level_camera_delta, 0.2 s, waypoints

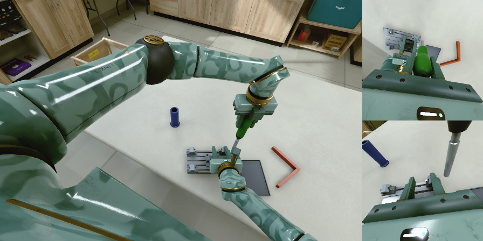R 161 657 357, 0 46 89, 100 -1 0, 39. L 218 488 365, 0 100 0, 100 0 0, 36. Base. Camera 718, 0 79 61, 100 0 0

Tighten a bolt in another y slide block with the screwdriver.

R500503499499500500500 L500499500500500500490 B500500500
